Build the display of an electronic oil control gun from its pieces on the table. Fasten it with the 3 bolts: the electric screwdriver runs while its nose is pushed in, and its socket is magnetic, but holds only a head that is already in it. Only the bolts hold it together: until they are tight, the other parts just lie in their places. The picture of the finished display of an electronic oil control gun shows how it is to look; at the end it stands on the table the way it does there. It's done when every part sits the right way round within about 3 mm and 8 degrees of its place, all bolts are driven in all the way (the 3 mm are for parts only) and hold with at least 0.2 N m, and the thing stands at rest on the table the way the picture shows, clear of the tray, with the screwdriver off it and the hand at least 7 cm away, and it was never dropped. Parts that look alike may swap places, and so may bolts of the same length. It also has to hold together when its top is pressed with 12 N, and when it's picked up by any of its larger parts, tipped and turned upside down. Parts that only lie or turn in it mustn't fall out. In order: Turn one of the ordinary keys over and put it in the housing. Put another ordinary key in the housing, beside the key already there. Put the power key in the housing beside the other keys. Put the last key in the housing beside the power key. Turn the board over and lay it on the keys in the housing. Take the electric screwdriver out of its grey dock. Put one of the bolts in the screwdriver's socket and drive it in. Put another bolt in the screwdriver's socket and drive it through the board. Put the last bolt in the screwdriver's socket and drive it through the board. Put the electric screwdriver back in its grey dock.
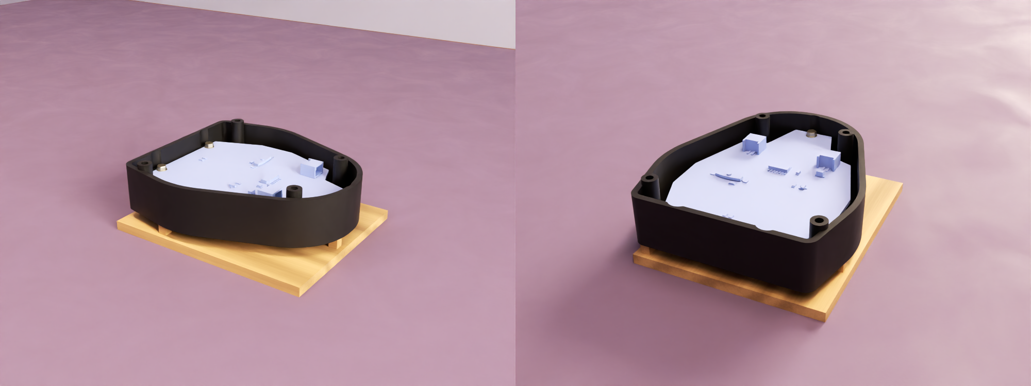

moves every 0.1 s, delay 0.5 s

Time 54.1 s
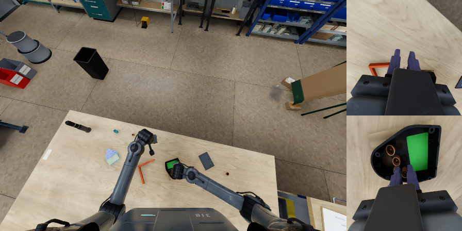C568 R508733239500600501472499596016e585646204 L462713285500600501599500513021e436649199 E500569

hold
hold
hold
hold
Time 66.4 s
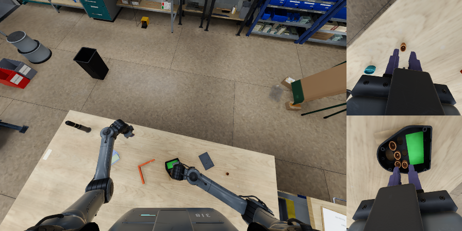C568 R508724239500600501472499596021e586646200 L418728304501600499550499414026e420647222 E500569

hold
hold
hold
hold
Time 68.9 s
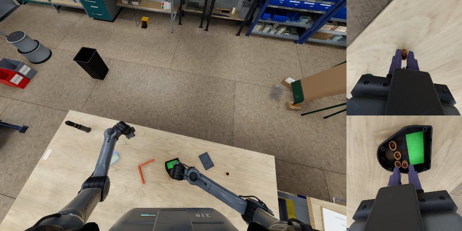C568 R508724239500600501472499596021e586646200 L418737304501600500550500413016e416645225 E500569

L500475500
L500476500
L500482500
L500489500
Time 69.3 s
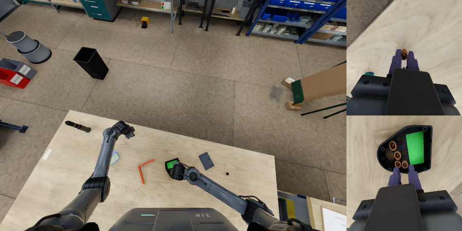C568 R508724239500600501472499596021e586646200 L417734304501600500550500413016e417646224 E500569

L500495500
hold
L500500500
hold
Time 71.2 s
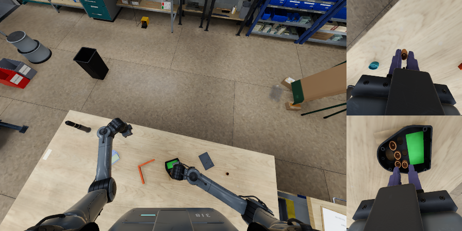C568 R508724239500600501472499596021e586646200 L417721304501600500550499413016e423647222 E500569

R510498514 L537499472504503499500
R511498513 L538499471503503500500
R510498513 L539500471503503500500
R510499514 L539499472502503499500
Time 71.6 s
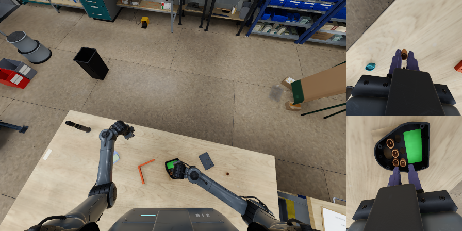C568 R509723241500600501472499596021e586646199 L423721300500600503548502412016e424648216 E500569

R510499514 L539499471501503499500
R511498513 L539499471501503500500
R511497513 L537499471500503500500
R509498514 L537499472500503500500
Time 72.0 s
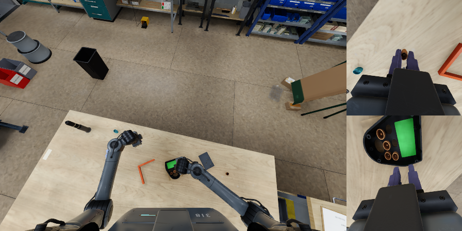C568 R514723247500600501472499596021e585646197 L439721288501600508544507410016e422647201 E500569

R509499514 L538499472499503500500
R510499514 L537499472498503500500
R511498513 L538499471497503500500
R511498513 L538499470497503500500
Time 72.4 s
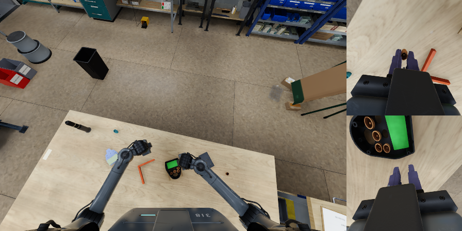C568 R519722253500600501472499596021e583646195 L457720275501599511540509409016e414644194 E500569

R510498514 L539500469496503500500
R510498514 L539500469495502501500
R510498513 L537501472495502500500
R509498511 L532503475496502500500
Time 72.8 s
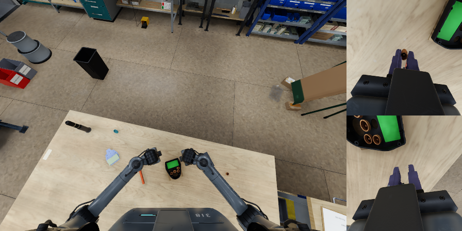C568 R523721259500600501472499596021e580646194 L473720262502600509536508407016e410643196 E500569

R506499508 L524507481497502500500
R504500506 L515513489497501500500
R502500504 L509516494
L504516498
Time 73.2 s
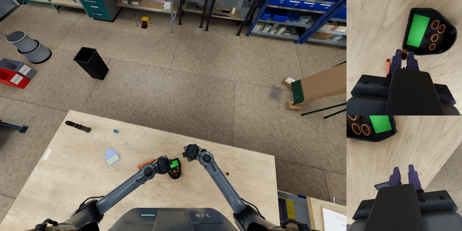C568 R527720265500600501472499596021e577647194 L490719248501600504532503405016e414646201 E500569

L500513500
L499509500
hold
L500501500
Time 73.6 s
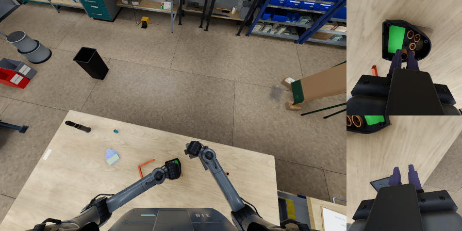C568 R530720268500600501472499596021e575647195 L500722240501600499530499404016e422648203 E500569

hold
hold
hold
hold
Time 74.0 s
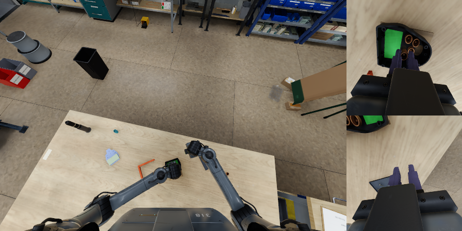C568 R531720269500600501472499596021e575648195 L502729239501600498530498405016e423648204 E500569

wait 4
L500501500
L500503500500501500500
L500505500
L500506500
L500506500
L500505500
L500504500
L500502500
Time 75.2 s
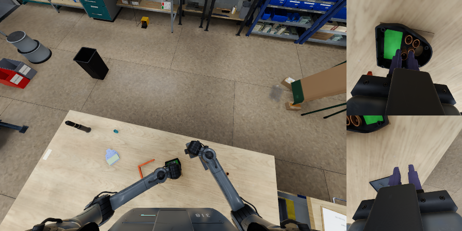C568 R531720269500600501472499596021e575648195 L502729239501600498529498404016e423648205 E500569

L500501500
hold
L500500499
hold
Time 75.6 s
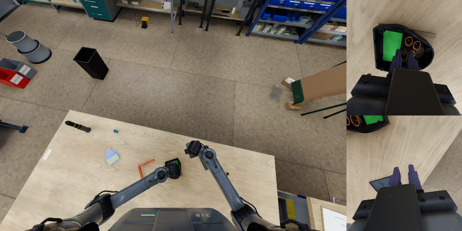C568 R531720269500600501472499596021e575648195 L502732239501600498529498404016e423648206 E500569

hold
L501500500
L501501501
hold
hold
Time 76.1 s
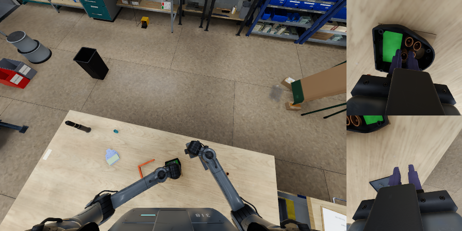C568 R531720269500600501472499596021e575648195 L502733239501600498529498404016e424648206 E500569

L500500501
L499500501
L499500500
L500501499
hold
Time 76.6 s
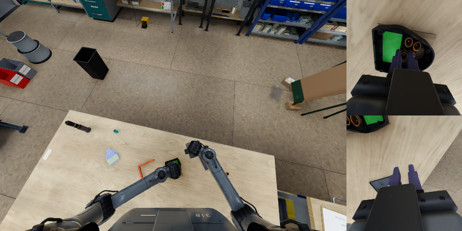C568 R531720269500600501472499596021e575648195 L502733239501600498529498404016e424648206 E500569

hold
hold
hold
hold
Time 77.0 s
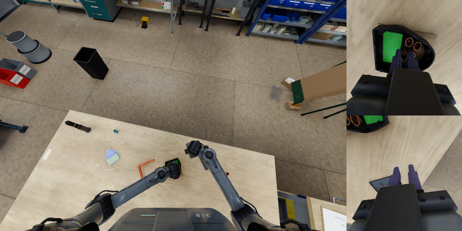C568 R531720269500600501472499596021e575647195 L502733239501600498529498404016e424648206 E500569

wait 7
L500501500
L500502500
hold
L500500500500500500515
L500500500500500500505
hold
hold
hold
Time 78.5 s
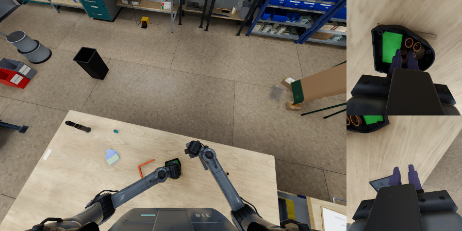C568 R531720269500600501472499596021e575648195 L502734239501600498529498404016e424648206 E500569

hold
hold
L500498500
L500495500
L500490500
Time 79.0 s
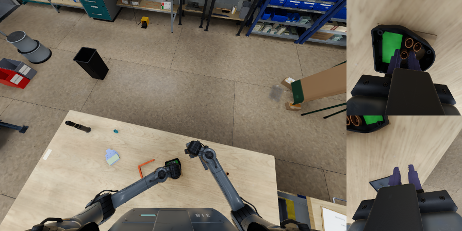C568 R531720269500600501472499596021e575648195 L502734239501600498529498404021e424648206 E500569

L500486500
L499484500
L499483500
L500487499
L500492499
L500496501
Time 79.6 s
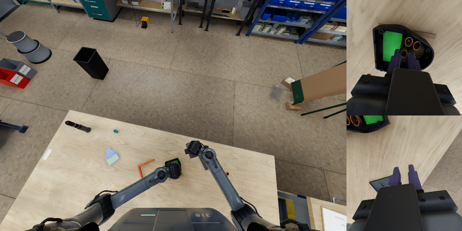C568 R531720269500600501472499596021e575648195 L502731239501600498529498404021e423648205 E500569

L500499501
hold
hold
hold
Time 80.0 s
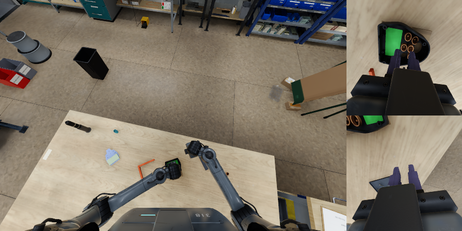C568 R531720269500600501472499596021e575648195 L502724239501600498529498404021e422648203 E500569

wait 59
L499499500
L495498502499501501500
L489497505498502501490
L481494510498503501500
L471491514497504503500
L463489518496505503500
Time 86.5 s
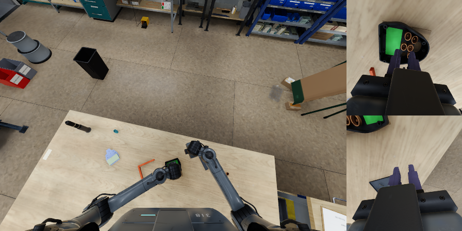C568 R531720269500600501472499596021e575648195 L502724239501600498529498404021e422648203 E500569

L459489520496506503500
L457490521497507503500
L456491522497508503500
L456492523497508502500
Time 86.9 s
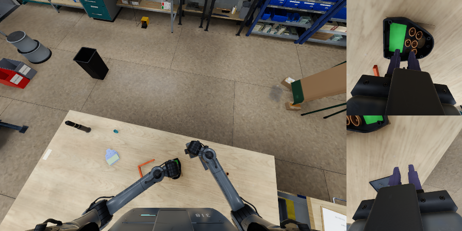C568 R531720269500600501472499596021e575648195 L497722241499600496526496404016e422647199 E500569

L457493523498507501500
L458495524498507501500
L458496524498508501500
L458496525499508500500
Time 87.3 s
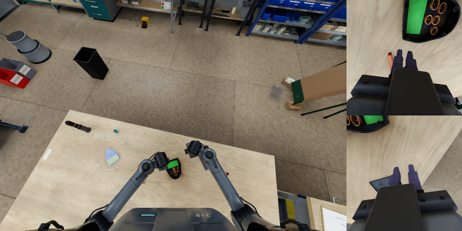C568 R531720269500600501472499596021e575647195 L479717250495599490518491402011e425646189 E500569

L458497526499508500500
L459499526500509500500
L460500526500509499500
L459501526500508499500
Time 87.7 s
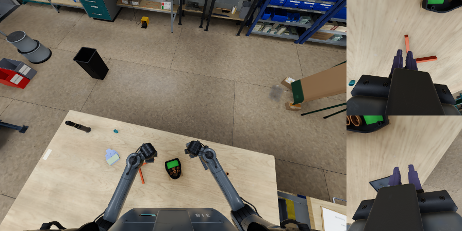C568 R531720269500600501472499596021e575647195 L460714260492599487507487401011e433646186 E500569

L459501526501508499500
L458502526501509499500
L458503525501509498500
L460503526502509498500
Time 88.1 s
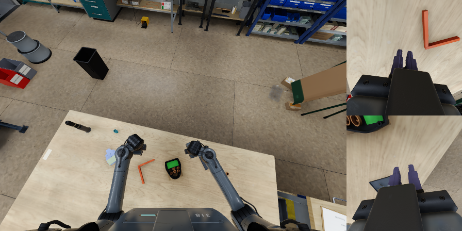C568 R531720269500600501472499596021e575647195 L441713271491599487494486401011e437648193 E500569

L460504526502509498500
L459506526503510497500
L458506526503510497500
L458507526503509497500
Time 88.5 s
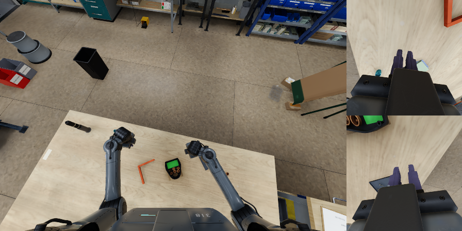C568 R531720269500600501472499596021e575648195 L423714283491599488480487403011e436649204 E500569

L460507526504509497500
L465507524504509498500
L471506520503507498500
L480504513502504498500
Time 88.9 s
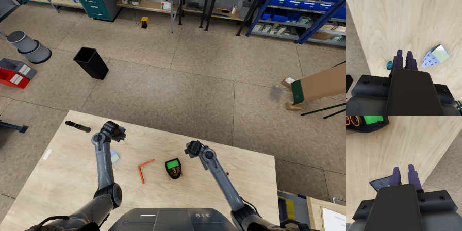C568 R531720269500600501472499596021e575647195 L405716295494600492466491407011e428649217 E500569

L488502508501503499500
hold
L499500501
hold
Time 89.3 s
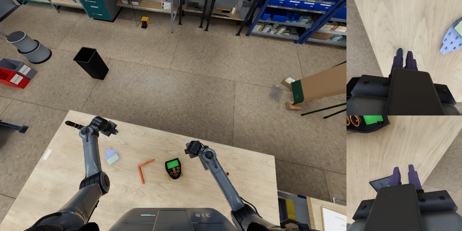C568 R531720269500600501472499596021e575647195 L388720306498600497452497412011e414644229 E500569

hold
hold
hold
hold
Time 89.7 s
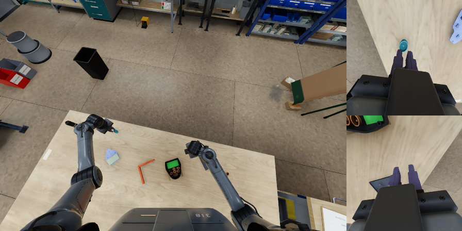C568 R531720269500600501472499596021e575648195 L382721310500600499448499415011e408640234 E500569

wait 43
L500501500
L500505502
L500510504501501500500
L500517506501502500500
L500523507
L499522506500501500500
L499519504
L500516501
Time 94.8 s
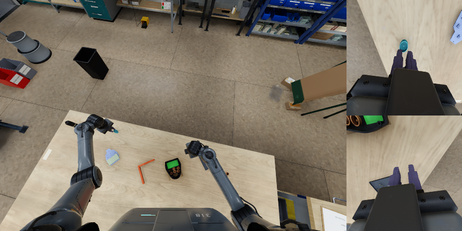C568 R531720269500600501472499596021e575647195 L382722310500600499448499415011e408640234 E500569

L500513499
L499508500
L499505500
hold
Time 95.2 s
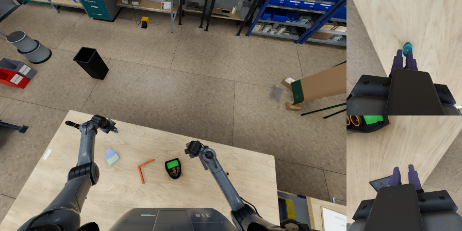C568 R531720269500600501472499596021e575647195 L382731313500600499446499416011e405637239 E500569

hold
L500500500500500500489
hold
hold
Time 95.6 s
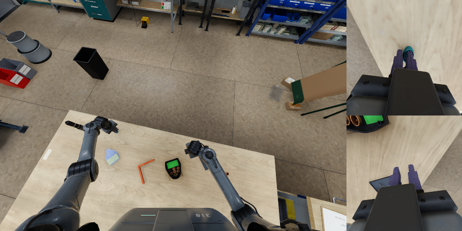C568 R531720269500600501472499596021e575647195 L382736313500600499446500416011e405636242 E500569

hold
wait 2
L500499500
L501495500
L501490500
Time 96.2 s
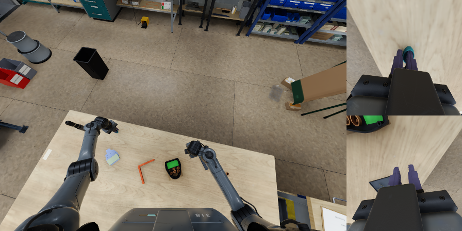C568 R531720269500600501472499596021e575648195 L382737313500600500446500416011e405635243 E500569

L500483499e503506490
L500477499
L500475500
L500476500
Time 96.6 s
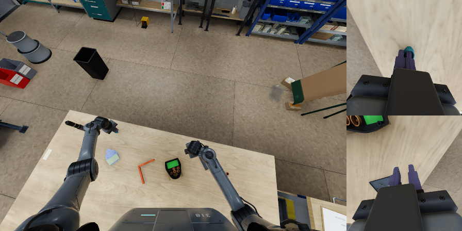C568 R531720269500600501472499596021e575647195 L382736313500600500446500416005e405635243 E500569

L500482500
L500490499
L499495500
hold
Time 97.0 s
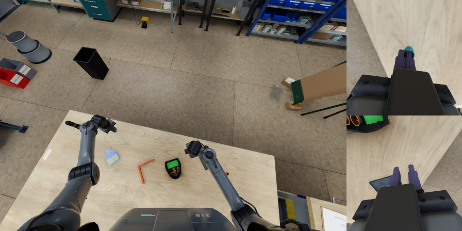C568 R531720269500600501472499596021e575648195 L382728313500600500446500416005e406638238 E500569

hold
hold
hold
hold
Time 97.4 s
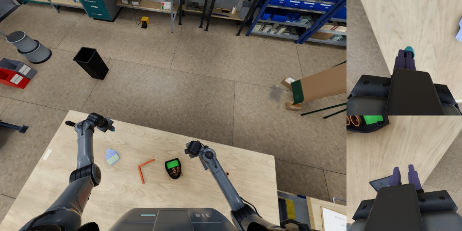C568 R531720269500600501472499596021e575648195 L382721313500600500446500416005e407639236 E500569

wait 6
L502500499
L506500497499499500500
L512500492499496501500
L521500486499493501500
L529501480498491502500
L535500476497490502500
L538500474497489502500
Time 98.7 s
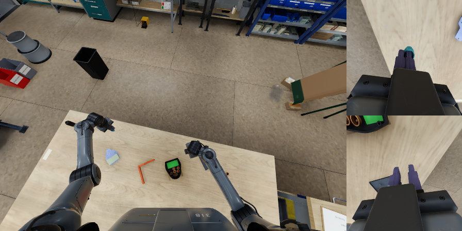C568 R531720269500600501472499596021e575648195 L382721313500600500446500416005e407639236 E500569

L539500473497489502500
L539500473497489502500
L539500474498489502500
L539500474498489502500
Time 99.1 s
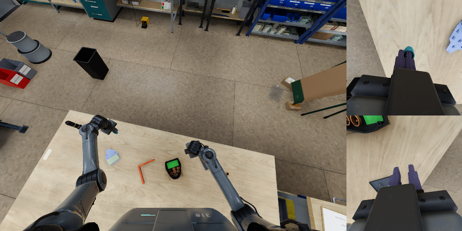C568 R531720269500600501472499596021e575648195 L390721307498600498454497411005e414643229 E500569

L540499473499490501500
L540499473499491501500
L540500473499491501500
L539500473499491501500
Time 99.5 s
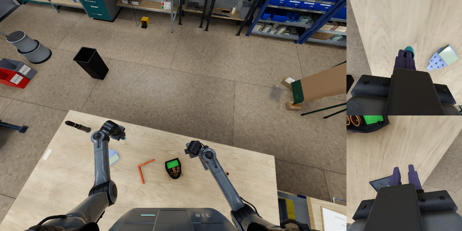C568 R531720269500600501472499596021e575648195 L407721295496600493470492405005e426648217 E500569

L539500473500491501500
L539500474500492501500
L539500474500492501500
L540500474501492500500
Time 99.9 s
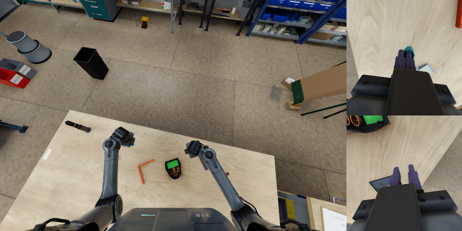C568 R531720269500600501472499596021e575648195 L425720283494599491486490402005e433649203 E500569

L540500475501493500500
L540499475501493500500
L540499475502493500500
L540500473502494499500
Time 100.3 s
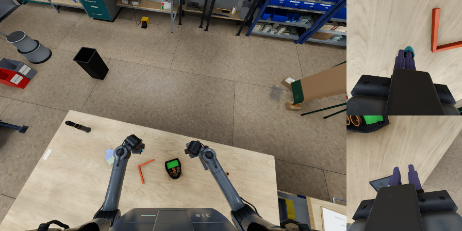C568 R531720269500600501472499596021e575648195 L442720271494599489499489401005e432648192 E500569

L540500474502494499500
L541499475502494499500
L540499476502495498500
L540500475502496498500
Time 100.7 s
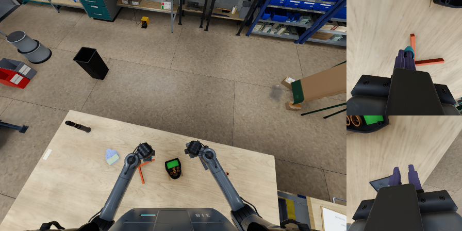C568 R531720269500600501472499596021e575647195 L460720260494599490511491401005e427645187 E500569

L541500474502496498500
L539500476503496498500
L533503478503496498500
L525507483
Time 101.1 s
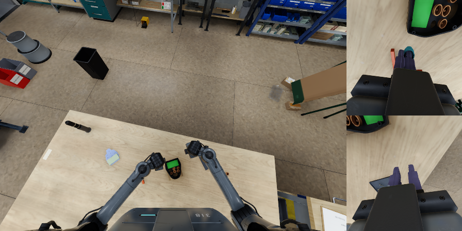C568 R531720269500600501472499596021e575647195 L478720248495600493521495402005e419645190 E500569

L517512489501499499500
L510515494501499499500
L504516498
L501514499
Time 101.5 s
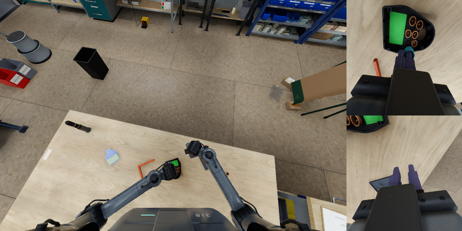C568 R531720269500600501472499596021e575648195 L496720237498600497527498404005e418646199 E500569

L500509500
L500505501
hold
hold
